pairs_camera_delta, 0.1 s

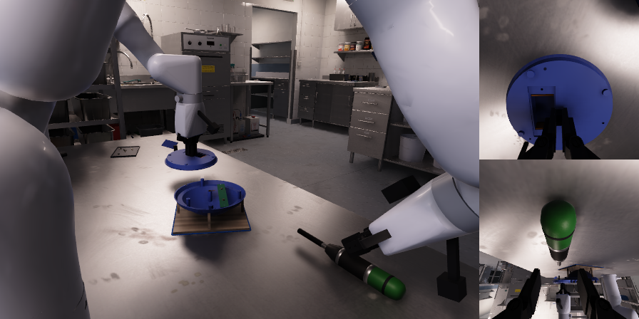R 210 131 477, -39 51 77, -83 17 -54, 52. L -157 -37 938, -3 93 36, -56 28 -78, 7. Camera 343, 1 -95 -30

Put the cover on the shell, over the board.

R: rotation rx=+0.0 ry=+0.0 rz=+0.0 | L: position x=+10 y=-15 z=-36 rotation rx=-0.6 ry=-12.9 rz=-4.0 grip=-7
